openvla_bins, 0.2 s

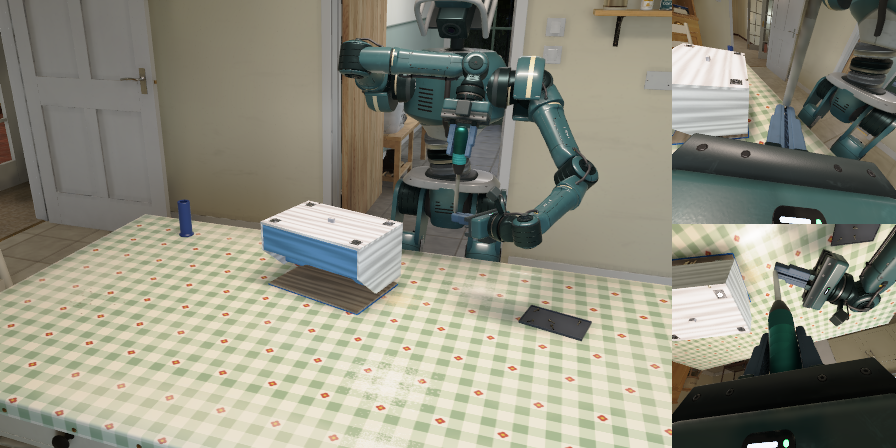R 295 -175 1458, -20 98 -4, 89 17 -42, 34. L 305 -17 1520, -58 -16 80, 81 -21 55, 2. Base. Camera 757, 0 -93 -36

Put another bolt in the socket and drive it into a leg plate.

128 128 128 128 128 128 2 128 128 128 128 128 128 37 128 128 128
